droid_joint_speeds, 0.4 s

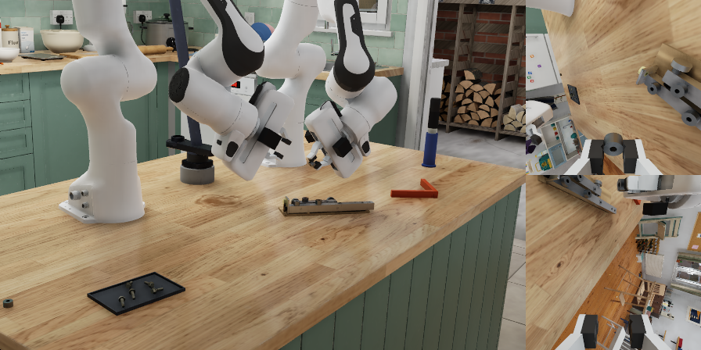R joints 5 -12 1 159 96 48 -51, 458 -227 974, 35 78 -52, 22 47 85, 26. L joints 20 17 15 134 78 47 -51, 417 -22 900, -29 -74 -61, 22 57 -79, 16. Camera 1260 -1361 1295, -58 77 -27, 79 61 3

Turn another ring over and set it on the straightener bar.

[-0.07, -0.23, 0.13, -0.03, -0.63, -0.60, 1.00, 0.68, 0.17, -0.02, -0.10, -0.02, -0.79, -0.27, 0.42, 0.85]
